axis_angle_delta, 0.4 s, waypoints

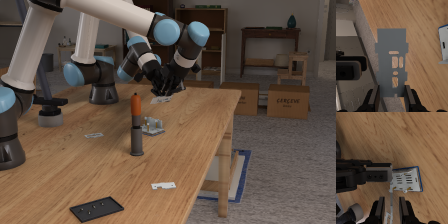R 513 -26 184, -48 40 -78, 60 -50 -62, 20. L 492 38 151, 61 -50 -61, -47 40 -79, 33. Camera 910 -1527 524, -25 93 -27, 97 26 0

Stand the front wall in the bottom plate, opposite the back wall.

right position: -1.7 1.3 -2.4; rotation: -0.73 -0.65 0.22 0.1; gripper: 2.0
left position: 0.0 0.0 0.0; rotation: -1.00 -0.08 0.03 0.2; gripper: 2.3
